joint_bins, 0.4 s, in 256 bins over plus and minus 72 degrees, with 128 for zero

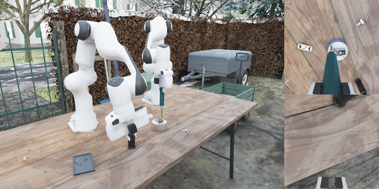R joints 27 16 -35 129 35 42 -19, 594 -410 922, 5 24 -97, 27 93 24, 9. L joints 35 -7 10 138 2 48 -70, 400 26 1019, 0 -1 -100, 92 -39 1, 28. Camera 1232 -954 1387, -69 66 -30, 69 72 0

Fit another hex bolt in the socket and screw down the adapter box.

132 132 118 131 125 124 178 31 128 128 128 128 128 128 128 1
